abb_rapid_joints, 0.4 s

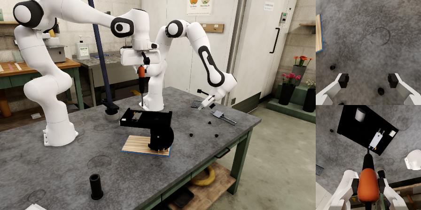R joints 31 -17 19 123 5 71 -112, 352 16 416, 1 0 -100, -34 -94 -1, 34. L joints -22 18 2 130 16 71 -12, 447 450 116, -47 -45 -76, -39 88 -28, 74. Camera 1132 -550 649, -69 60 -41, 65 76 2
T_ROB_R: MoveAbsJ [31.1,-16.6,19.2,123.4,5.1,71.5,-112.1], vmax, fine, tool0;
T_ROB_R: g_MoveTo 34.0;
T_ROB_L: MoveAbsJ [-21.7,17.7,1.7,130.2,15.9,70.6,-11.6], vmax, fine, tool0;
T_ROB_L: g_MoveTo 74.2;

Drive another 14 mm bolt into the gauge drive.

T_ROB_R: MoveAbsJ [31.3,-17.0,19.0,125.3,5.5,70.4,-112.5], vmax, fine, tool0;
T_ROB_R: g_MoveTo 0.0;
T_ROB_L: MoveAbsJ [-19.3,16.4,1.5,131.3,-0.2,63.4,-22.5], vmax, fine, tool0;
